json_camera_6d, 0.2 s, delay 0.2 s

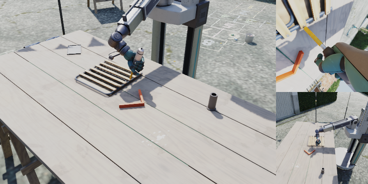R 4 -102 1479, 29 81 -51, 75 14 64, 0, tips 36 65 102, 19 31 74, 6 29 74, -8 26 69, -21 27 69. Base. Camera 853, 1 -83 -56
{"arm": {"position": [0.004, -0.102, 1.479], "rotation": [-0.595, 0.569, 0.567, 0.751, 0.143, 0.645], "gripper": 0.000, "thumb": [0.036, 0.065, 0.102], "index": [0.019, 0.031, 0.074], "middle": [0.006, 0.029, 0.074], "ring": [-0.008, 0.026, 0.069], "little": [-0.021, 0.027, 0.069]}, "base": [0.000, 0.000, 0.000]}

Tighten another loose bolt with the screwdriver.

{"arm": {"position": [0.005, -0.101, 1.480], "rotation": [-0.596, 0.565, 0.570, 0.750, 0.140, 0.646], "gripper": 0.000, "thumb": [0.034, 0.069, 0.100], "index": [0.020, 0.030, 0.064], "middle": [0.006, 0.029, 0.072], "ring": [-0.008, 0.029, 0.053], "little": [-0.018, 0.028, 0.048]}, "base": [0.000, 0.000, 0.000]}
